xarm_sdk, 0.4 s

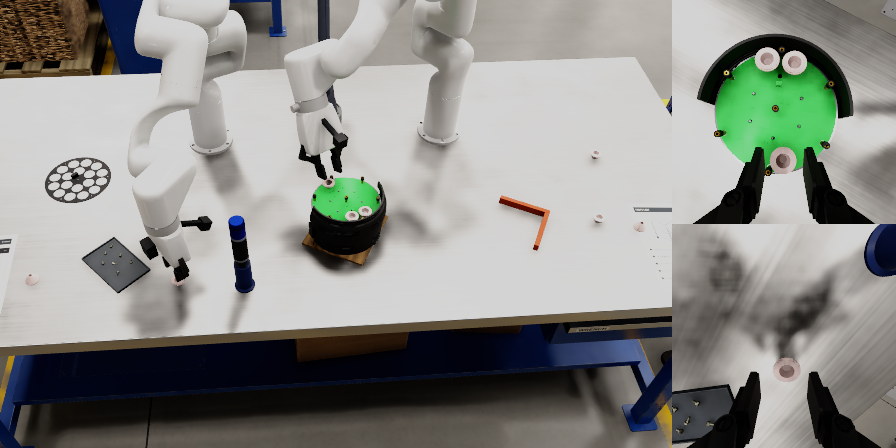R 560 -385 68, -2 3 -100, 83 55 0, 44. L 366 -17 177, 39 22 -89, 49 -87 0, 36. Camera 1558 -116 1337, -65 7 -75, 8 100 2
right.set_servo_cartesian([559.5, -385.4, 68.3, -179.9, -1.9, 123.6])
right.set_gripper_position(418)
left.set_servo_cartesian([366.5, -17.2, 177.0, 179.9, -26.8, 29.4])
left.set_gripper_position(342)

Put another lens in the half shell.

right.set_servo_cartesian([563.4, -385.8, 57.6, -180.0, -21.7, 123.6])
